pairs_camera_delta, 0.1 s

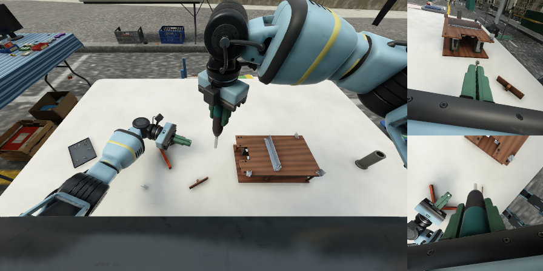R 44 -51 411, 2 59 81, 71 56 -43, 32. L -66 31 619, 95 30 -2, -26 77 -58, 2. Base. Camera 610, 0 -62 -78

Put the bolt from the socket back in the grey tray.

R: position x=+27 y=+16 z=-15 rotation rx=-0.5 ry=+0.2 rz=-0.1 grip=-32 | L: position x=-44 y=+0 z=+4 rotation rx=+5.0 ry=-2.1 rz=+3.0 grip=-2 | base forward=+0 left=+0 turn_left=+0.0
